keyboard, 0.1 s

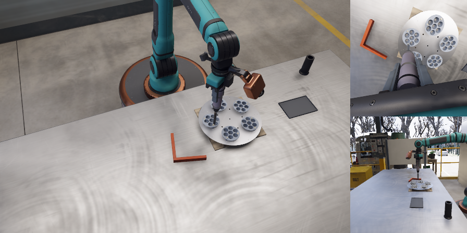R 159 822 759, 3 100 -3, 61 1 79, 32. Base. Camera 1046, 0 78 63, 100 0 0

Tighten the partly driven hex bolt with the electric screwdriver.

> a1 f2 w1 x32
